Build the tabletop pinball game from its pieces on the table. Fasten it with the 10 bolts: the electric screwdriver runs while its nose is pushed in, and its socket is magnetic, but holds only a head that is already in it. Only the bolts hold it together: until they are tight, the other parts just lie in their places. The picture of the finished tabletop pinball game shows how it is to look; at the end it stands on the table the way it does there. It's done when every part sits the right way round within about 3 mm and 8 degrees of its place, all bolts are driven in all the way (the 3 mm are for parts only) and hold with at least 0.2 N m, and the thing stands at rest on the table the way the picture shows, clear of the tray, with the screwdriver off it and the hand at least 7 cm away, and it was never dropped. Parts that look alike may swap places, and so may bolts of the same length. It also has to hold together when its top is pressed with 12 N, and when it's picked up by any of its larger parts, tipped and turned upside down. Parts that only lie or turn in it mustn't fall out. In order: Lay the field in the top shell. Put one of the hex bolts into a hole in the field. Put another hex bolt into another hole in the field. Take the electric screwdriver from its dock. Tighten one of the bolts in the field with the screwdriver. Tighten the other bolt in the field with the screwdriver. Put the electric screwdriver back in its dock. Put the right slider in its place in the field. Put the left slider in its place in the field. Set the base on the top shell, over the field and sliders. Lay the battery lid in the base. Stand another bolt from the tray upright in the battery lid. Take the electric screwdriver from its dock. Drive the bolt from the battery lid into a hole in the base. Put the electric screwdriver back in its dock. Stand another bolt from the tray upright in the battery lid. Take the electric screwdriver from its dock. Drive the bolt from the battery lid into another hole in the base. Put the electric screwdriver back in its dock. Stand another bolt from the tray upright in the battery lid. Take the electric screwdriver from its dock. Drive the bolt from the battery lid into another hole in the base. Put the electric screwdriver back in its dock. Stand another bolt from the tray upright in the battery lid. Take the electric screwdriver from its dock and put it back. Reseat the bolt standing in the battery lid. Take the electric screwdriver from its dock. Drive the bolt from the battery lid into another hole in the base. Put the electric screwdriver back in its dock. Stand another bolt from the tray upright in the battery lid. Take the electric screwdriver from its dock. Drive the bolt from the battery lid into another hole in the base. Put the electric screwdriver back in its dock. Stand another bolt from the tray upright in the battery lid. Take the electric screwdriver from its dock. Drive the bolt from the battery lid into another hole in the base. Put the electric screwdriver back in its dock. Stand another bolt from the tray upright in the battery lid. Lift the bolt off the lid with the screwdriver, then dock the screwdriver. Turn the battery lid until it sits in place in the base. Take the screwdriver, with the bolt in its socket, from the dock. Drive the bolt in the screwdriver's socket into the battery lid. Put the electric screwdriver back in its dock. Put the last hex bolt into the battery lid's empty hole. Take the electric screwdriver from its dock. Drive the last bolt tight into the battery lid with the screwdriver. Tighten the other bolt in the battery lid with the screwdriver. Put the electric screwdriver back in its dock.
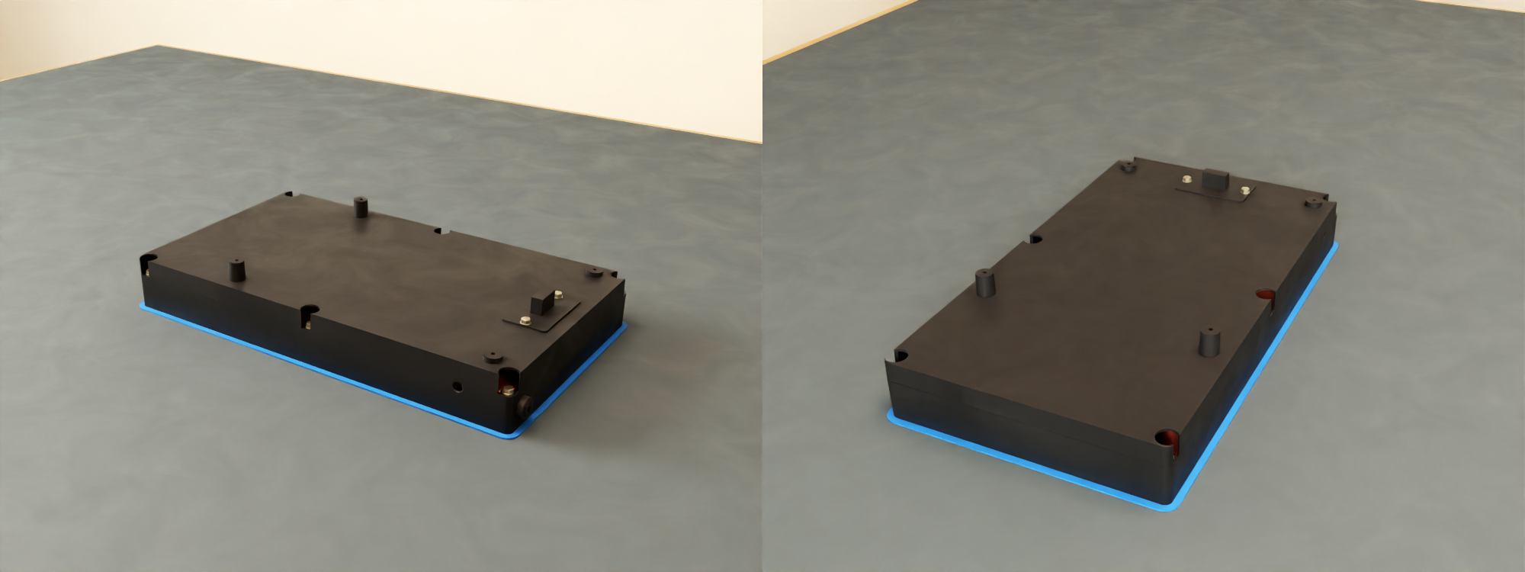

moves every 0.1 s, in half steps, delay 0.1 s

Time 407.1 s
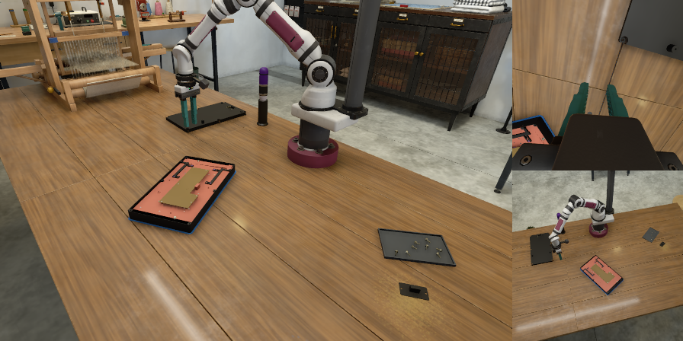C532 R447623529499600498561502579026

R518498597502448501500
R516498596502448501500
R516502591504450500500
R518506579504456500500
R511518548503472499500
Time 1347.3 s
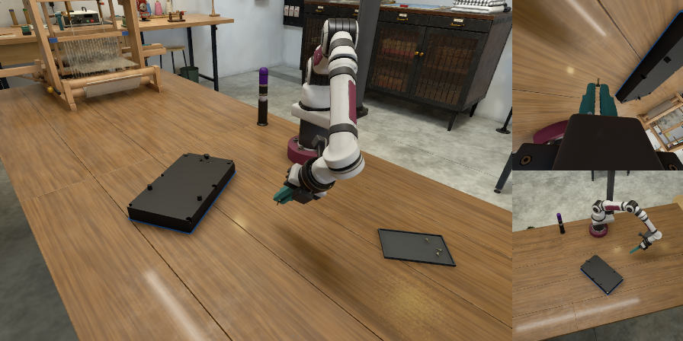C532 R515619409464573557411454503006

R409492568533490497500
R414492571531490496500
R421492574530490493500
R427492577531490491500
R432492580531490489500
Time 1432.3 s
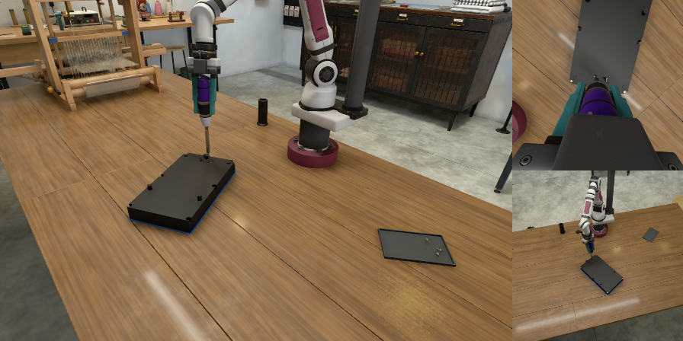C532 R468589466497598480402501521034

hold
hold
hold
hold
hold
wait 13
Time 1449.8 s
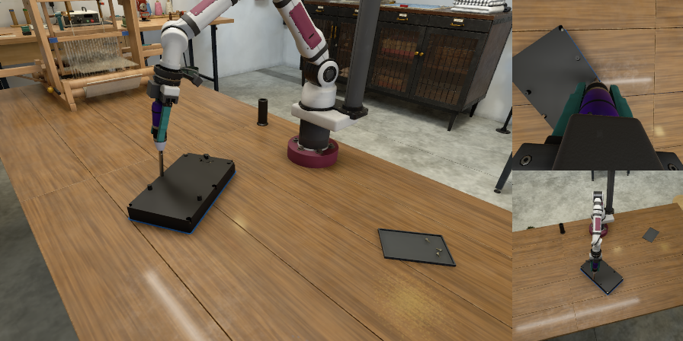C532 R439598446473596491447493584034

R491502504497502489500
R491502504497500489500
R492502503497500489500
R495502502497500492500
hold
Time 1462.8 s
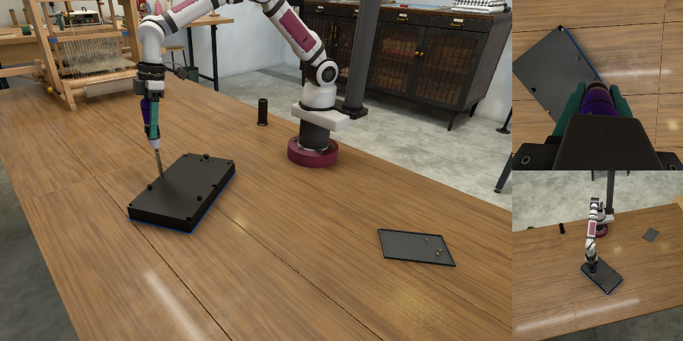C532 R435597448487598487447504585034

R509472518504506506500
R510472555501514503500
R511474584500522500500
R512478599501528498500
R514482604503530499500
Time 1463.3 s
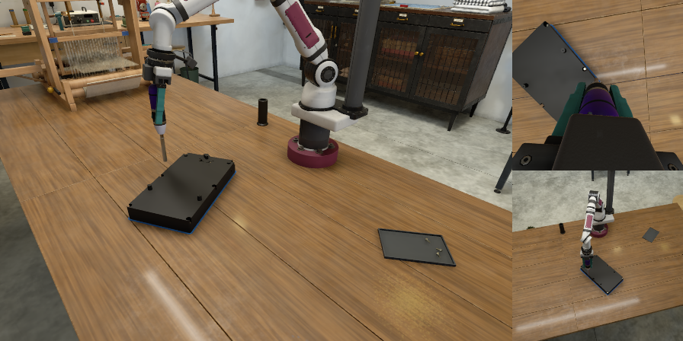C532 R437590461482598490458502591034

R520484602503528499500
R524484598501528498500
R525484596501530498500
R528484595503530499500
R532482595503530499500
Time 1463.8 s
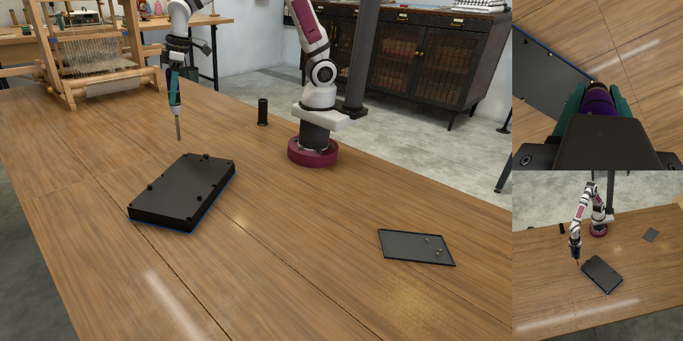C532 R443586488480598495484502599034

R537480595501530498500
R542482593501530498500
R546486591503530499500
R551486589504532497500
R554484588504532497500
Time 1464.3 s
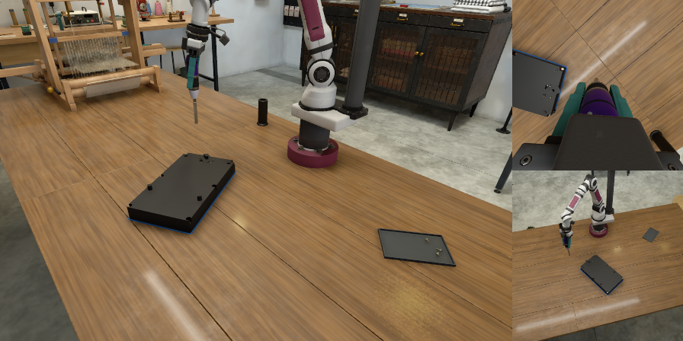C532 R455582512479598500512502599034

R555484586501532498500
R560482585501532498500
R564482582502532496500
R566484581504532497500
R570488583504534497500
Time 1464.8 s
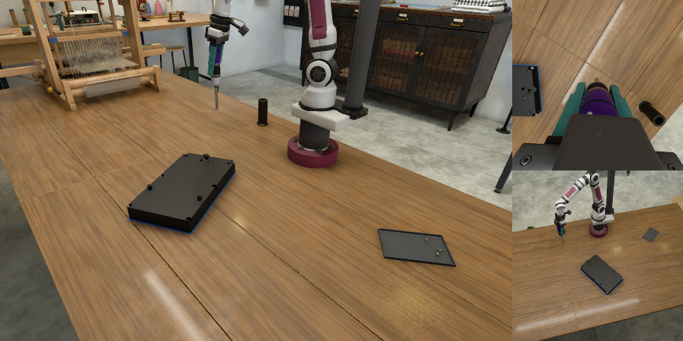C532 R471578535480598506540502591034

R574484583501534498500
R576484575501534498500
R578488567502534496500
R580490563502536496500
R581490562502536496500
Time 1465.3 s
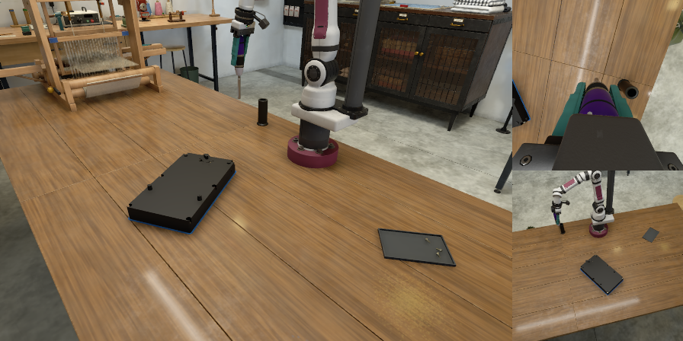C532 R492575555483598512567503574034

R584484559502536496500
R581492553501536498500
R565510540501528498500
R544530525502518496500
R520546513501510498500
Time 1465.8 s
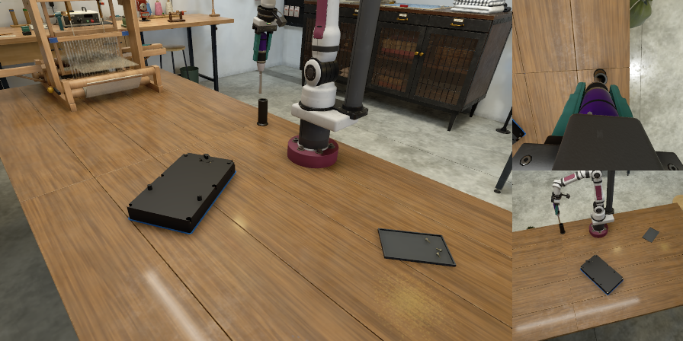C532 R512575568488598516585502552034

R504558505
R498570499
R497574496
R499568497
R501556498
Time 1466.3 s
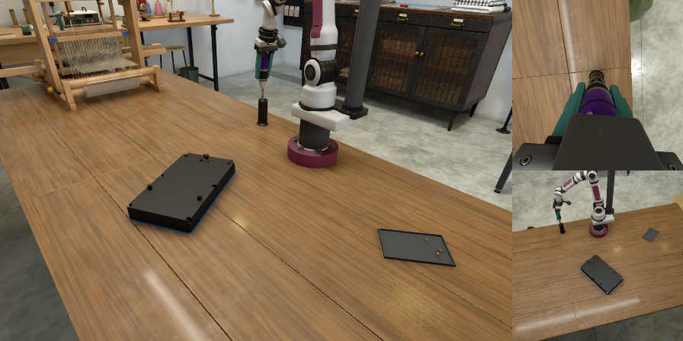C532 R513593569489598517587501549034

R501544498
R501530498
R500514500
hold
hold
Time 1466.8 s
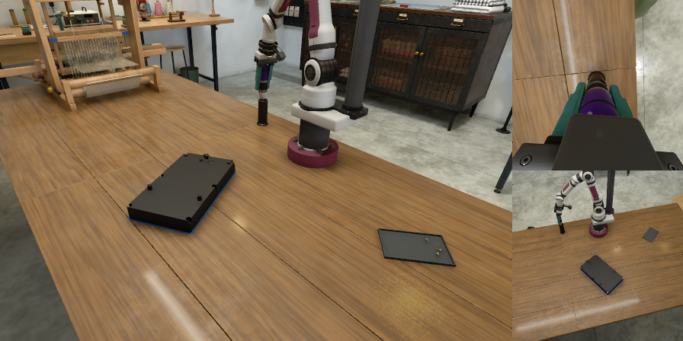C532 R513602568489598517587501549034

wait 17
R501500498
R502508496
R504514497
R503516499
R500512500
hold
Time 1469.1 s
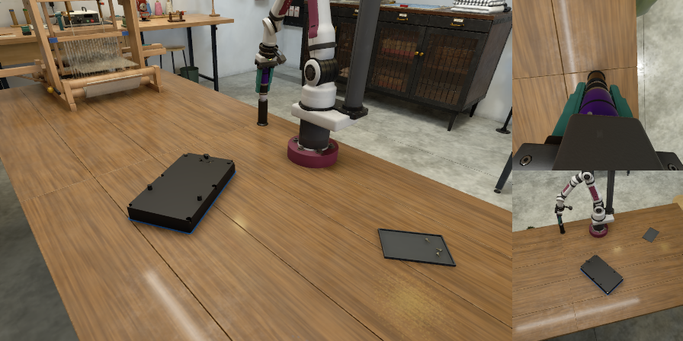C532 R513605568489598517587502549034

hold
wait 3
R500502500501500498518
hold
hold
R502502501
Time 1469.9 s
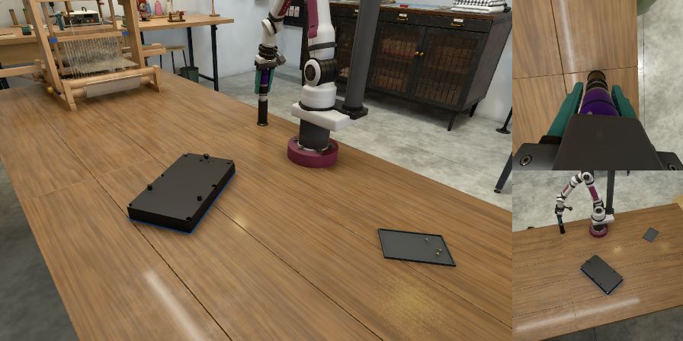C532 R513606568489598517587501549048

hold
R500500500
hold
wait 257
R505488494
R510474485
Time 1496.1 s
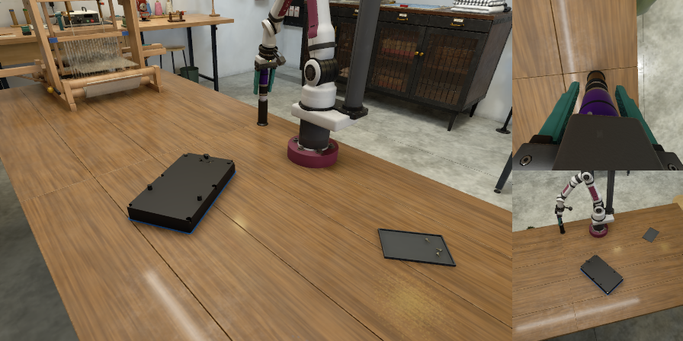C532 R513606568489598517587501549052

R521454468
R529436452500500500460
R519434438500492500460
R499442428498480499461
R465460428496466498500
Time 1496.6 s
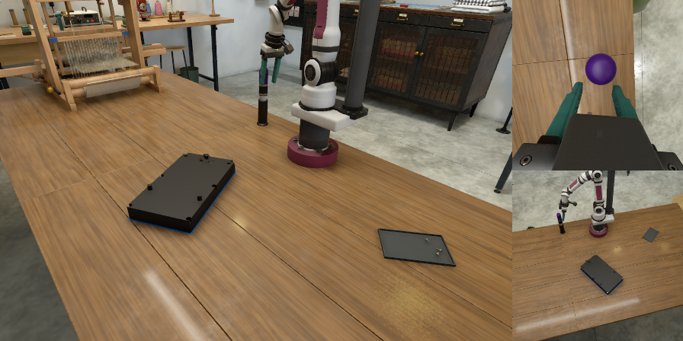C532 R518593558488598518586501551035

R432480436495456497500
R409496453496454498500
R398506470496456500500
R398516488496466500500
R402528502497474501500
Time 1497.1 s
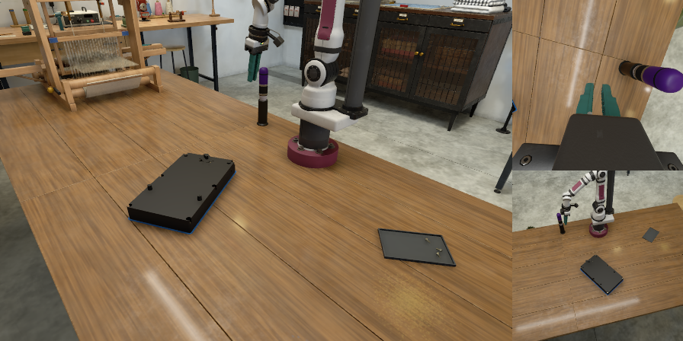C532 R500588544486598512562499579011

R408538509499480502500
R411542506498486504500
R419540479498482504500
R431536442499476502500
R435532424500472500500
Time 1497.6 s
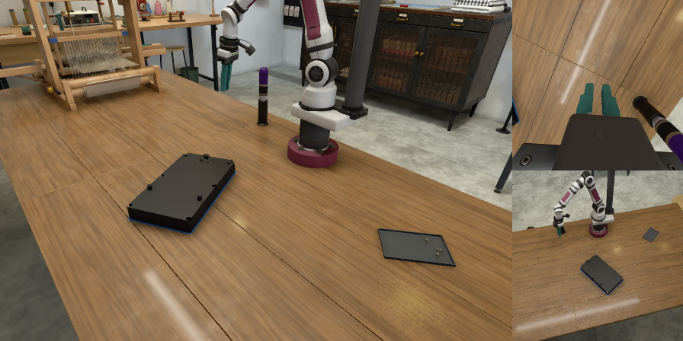C532 R475597543486599507546500589011

R434528419499470502500
R434528419497470501500
R434530419497470501500
R440528415497470501500
R453522408498470499500
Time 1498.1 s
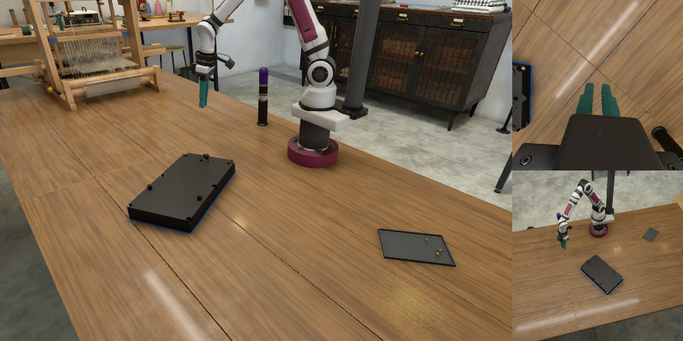C532 R458605522486599504520499598011

R470518401498468499500
R487516394496468500500
R499514392496468500500
R507512389498468499500
R516510389498468499500
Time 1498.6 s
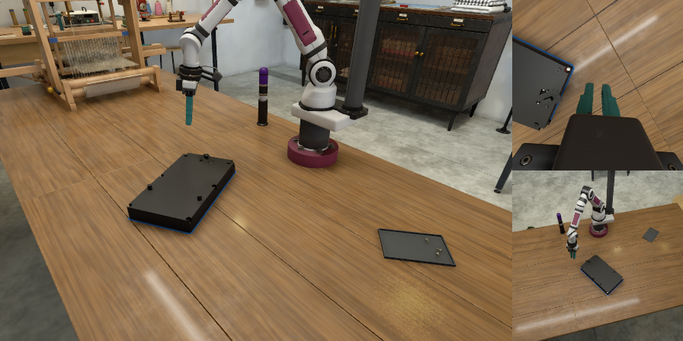C532 R451610496487599499492500600011

R522510392496468498500
R523508397496470498500
R524508400499470497500
R527508399499470497500
R533508396497468496500
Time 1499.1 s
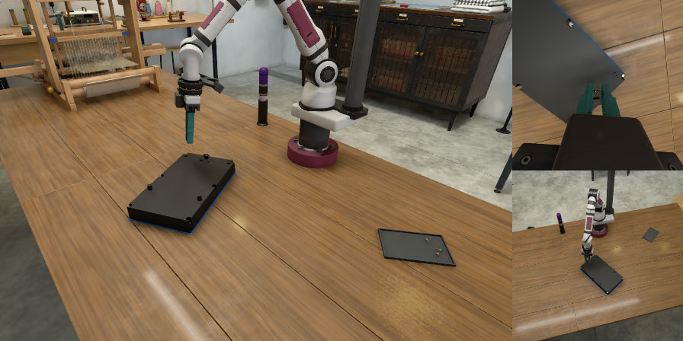C532 R456612467489599497464499593011

R540510399497468496500
R544512406498470499500
R549512408498470499500
R556510409499470497500
R564510411499470497500
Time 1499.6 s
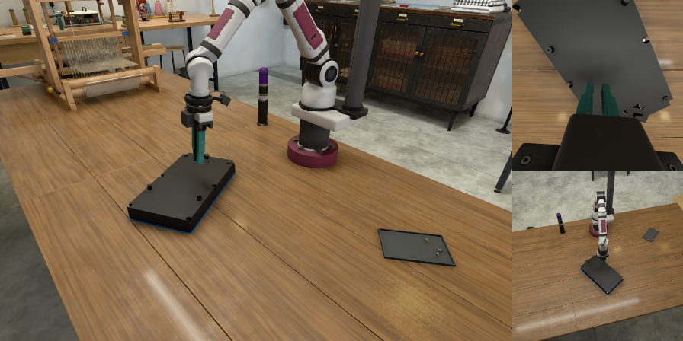C532 R466615441492600495439499579011

R568512416499470497500
R573512418497470496500
R575510419497470496500
R578510423499470497500
R580508427499470497500
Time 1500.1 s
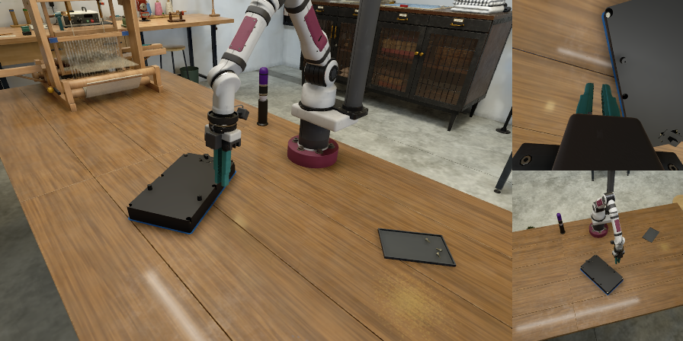C532 R485618418495600494420500560011

R586508434499470497500
R590508438499470497500
R594506445499470497500
R595506450502470496500
R596510453502470496500
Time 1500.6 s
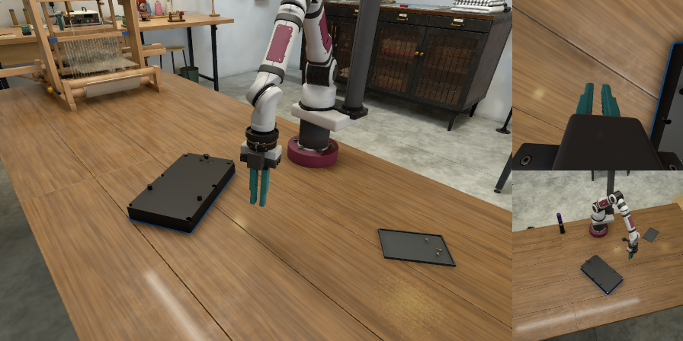C532 R507619401497600494406499535011

R596512457499470497500
R599512461499470497500
R600512463502472496500
R601512469502472496500
R602512476501470498500
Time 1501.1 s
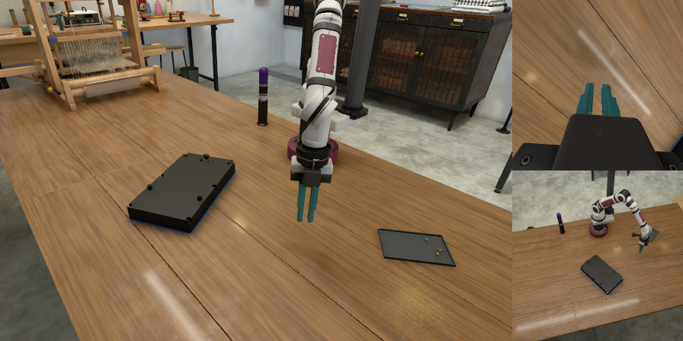C532 R533622389499600497400500509011

R606508482501470498500
R609506489501470498500
R609506493499470497500
R610506496502470496500
R609508502502470496500
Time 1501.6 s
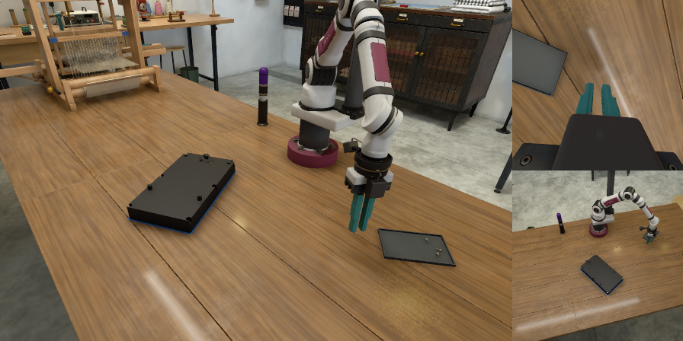C532 R562624384500600498402500481011

R606512507501470498500
R603514514501470498500
R602514521501470498500
R598514523501472498500
R591518524503474499500
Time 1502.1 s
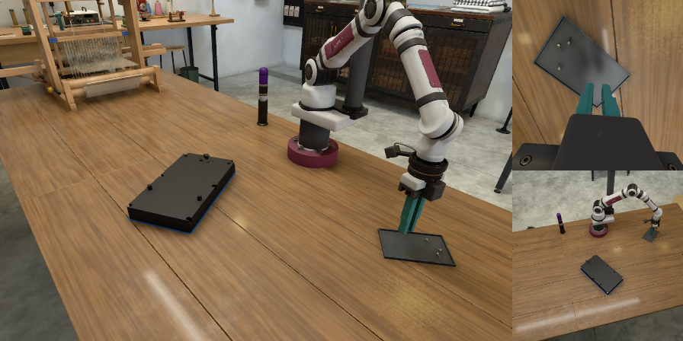C532 R590627387500600499411500455011

R563526517501482498500
R530532511501492498500
R512524506501496498500
hold
hold
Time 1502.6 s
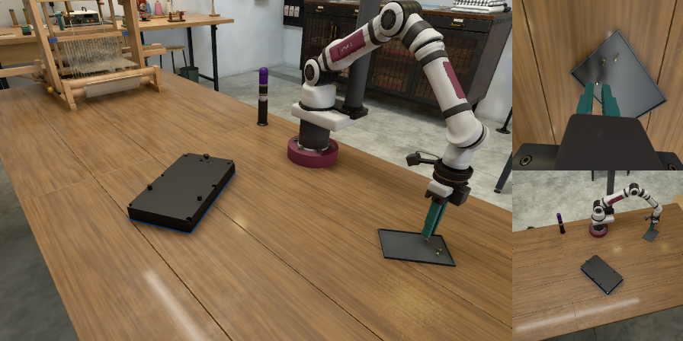C532 R604633391500600501418500443011

hold
hold
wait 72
R500502500
R500512500500498500500
R501524498500496500500
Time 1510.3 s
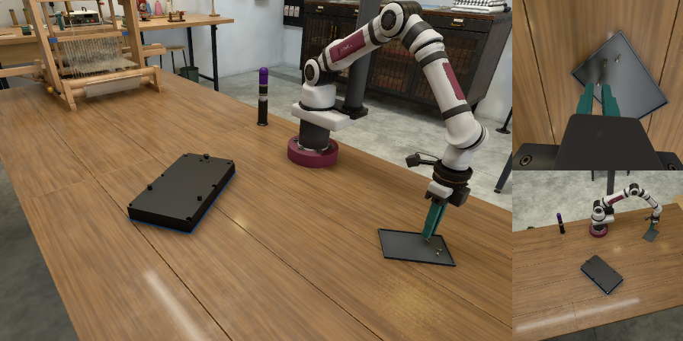C532 R604634391500600501418501442011

R500524500500496500500
R499518502
hold
hold
hold
R500502500500500500489
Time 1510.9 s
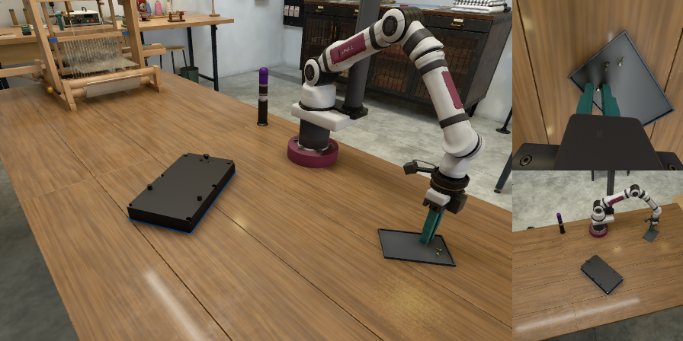C532 R604638391500600501420501441011

hold
hold
hold
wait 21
R498494499
R498482499
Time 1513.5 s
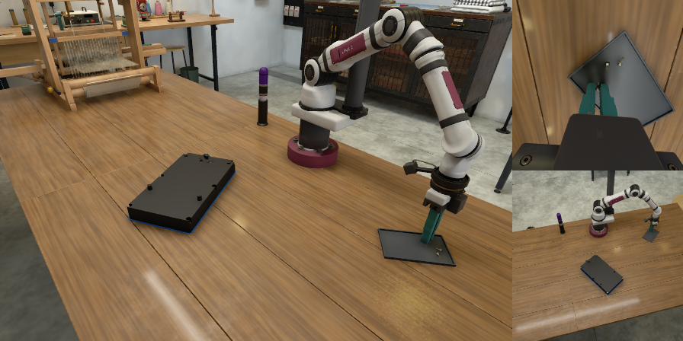C532 R604638391500600501420501441006

R497484496
R497498489
R497510487
R499514493
R501512498
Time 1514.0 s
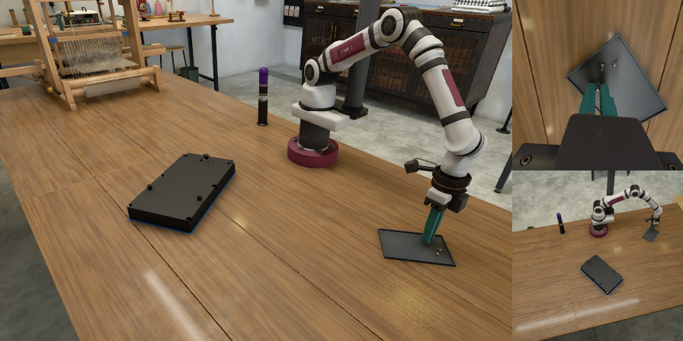C532 R603636389500600501420501441006

R501506498
hold
hold
hold
hold
R500502500500500500515
R500502500500500500506
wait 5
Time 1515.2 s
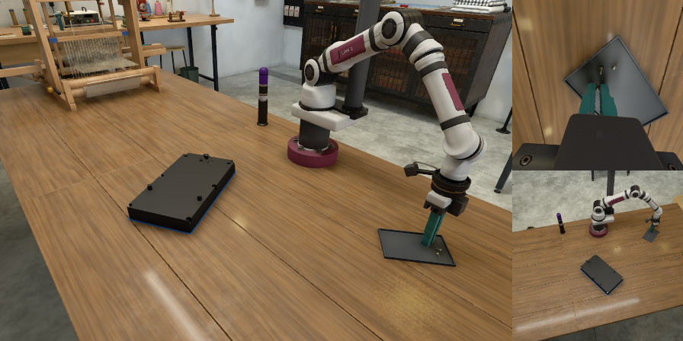C532 R603638389500600501420501441006

hold
hold
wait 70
R499500502498502499500
R498496504496504495500
R498494504492506494500
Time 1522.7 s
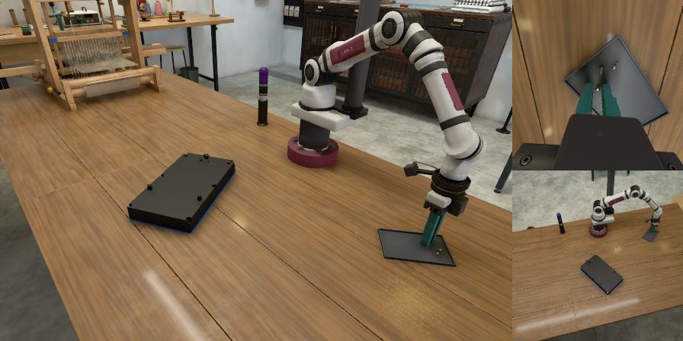C532 R603638389501600500419501441012

R498492504490508493500
R499498502492508494500
R499508502
R502510501
hold
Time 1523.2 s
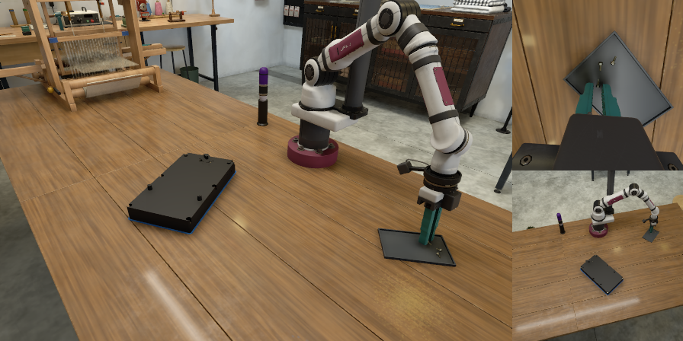C532 R603638389506600493416501446012

hold
R500504500
R500504500500500500488
hold
hold
hold
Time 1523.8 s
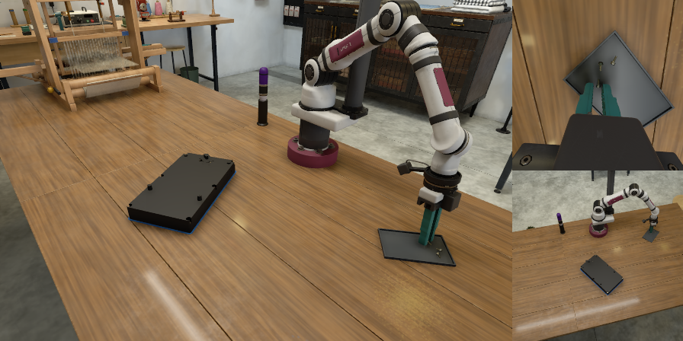C532 R603638389505600493416501446012

hold
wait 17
R500498500
R500484500
R487470500501500503500
R452468498503502511500
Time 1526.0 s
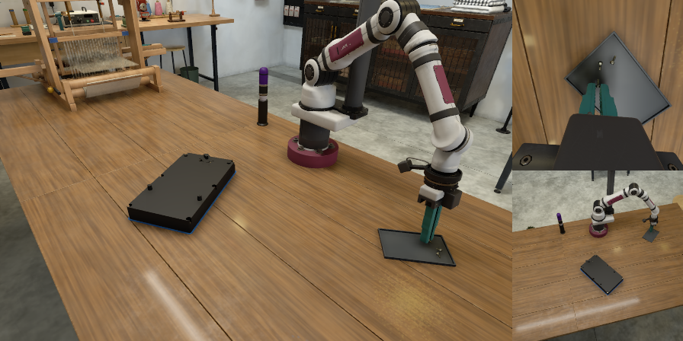C532 R603635389505600493416501446006

R419472492506504519500
R399478491509506522500
R392480492510508523500
R390482500511508526500
R391484507511506526500
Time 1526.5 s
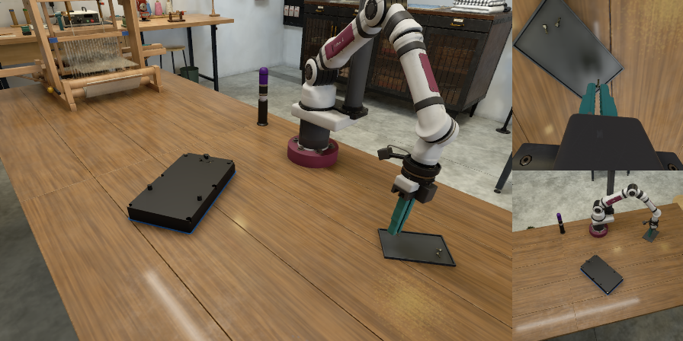C532 R579628388489599501414491450006

R392486510512506524500
R393488512515508523500
R395488520516508522500
R398486528516506522500
R398484533519506521500
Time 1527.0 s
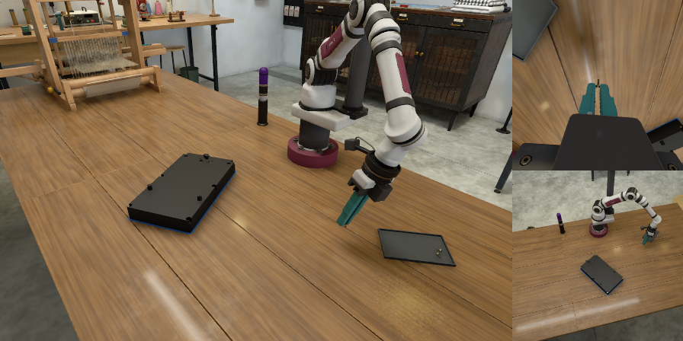C532 R550624392471595514414481453006

R399484536520506522500
R402484542521506520500
R404486547522508518500
R405490550522508518500
R405492554523506516500
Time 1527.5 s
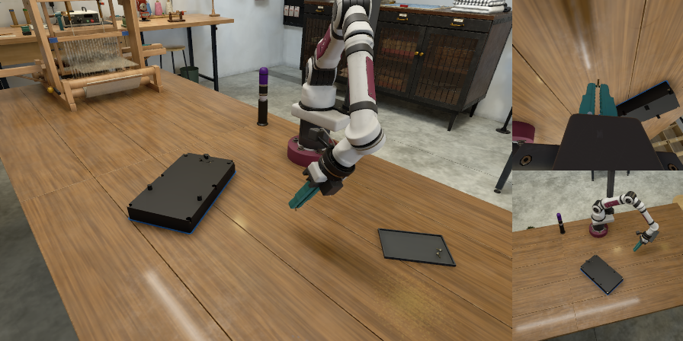C532 R523620403459585533414476455006

R407490558524506515500
R413488561525506513500
R417490565526506511500
R421492572526506511500
R422492577527508509500
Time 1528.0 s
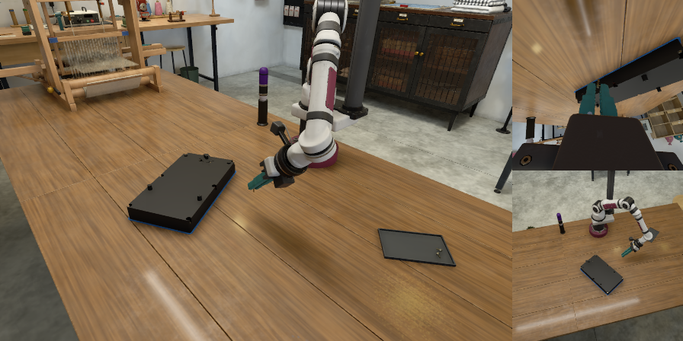C532 R499618420453571553414477455006

R424492578528508507500
R428492580529506506500
R433494582529506504500
R437496587529506504500
R443496590530506502500
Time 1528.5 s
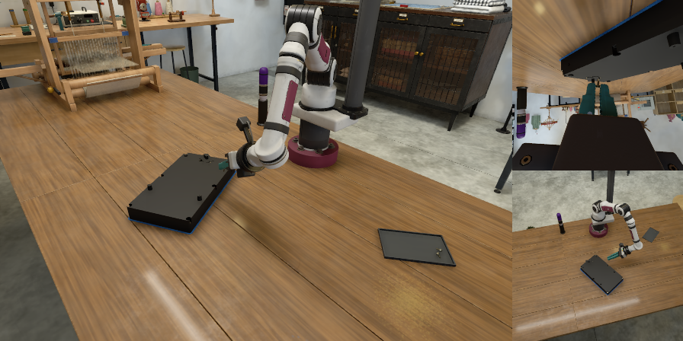C532 R480616442455553572411485456006

R446496592530506499500
R452502590529506497500
R462514582527506496500
R476524564520504497500
R489530535510502498500
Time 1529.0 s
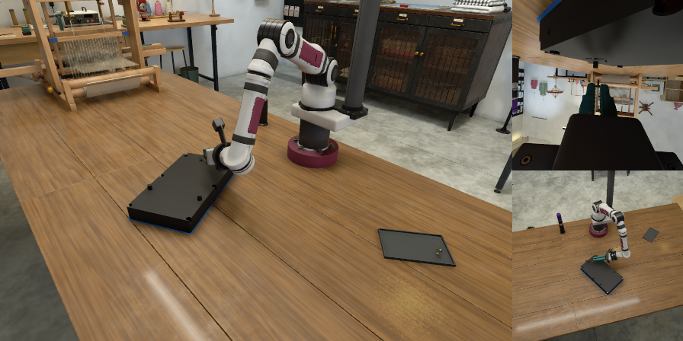C532 R468618466461534586409498460006

R499530511
R502518501
R501504498500500500500
hold
R500500500
